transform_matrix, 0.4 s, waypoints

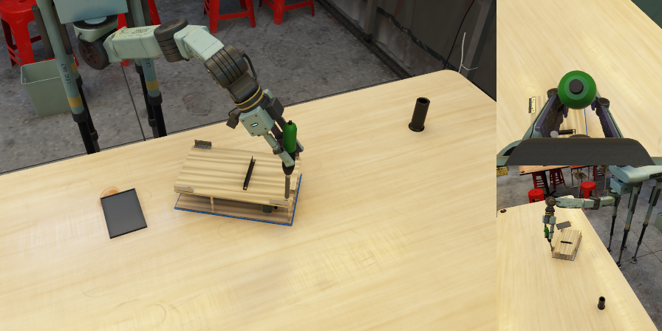R 931 331 994, 32 45 -83, 80 -60 -2, 30. Base. Camera 1669 -11 1713, -69 23 -68, 34 94 -3
matrix: 0.512 0.798 0.319 0.931 0.659 -0.603 0.450 0.331 0.551 -0.020 -0.834 0.994; gripper: 0.030
base: 0.000 0.000 0.000

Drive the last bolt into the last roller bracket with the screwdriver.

matrix: 0.511 0.798 0.319 0.932 0.659 -0.602 0.450 0.331 0.551 -0.020 -0.834 0.989; gripper: 0.001
